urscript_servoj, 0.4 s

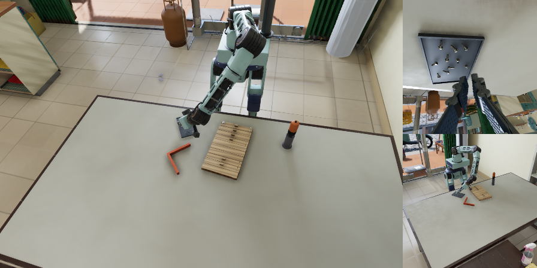R joints -17 73 -39 88 1 49 123, 445 -241 52, -40 -55 -73, 79 -61 3, 11. Torso joints 409. Base. Camera 1201 130 1025, -57 -20 -80, -23 97 -8
servoj([-0.3014, 1.2697, -0.6721, 1.5381, 0.0171, 0.8612, 2.1424])
rq_move(235)
set_torso([0.409])
set_base([0.000, 0.000, 0.0000])

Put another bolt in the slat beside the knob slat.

servoj([-0.3703, 1.4941, -0.7204, 1.3332, -0.0206, 1.0535, 2.2795])
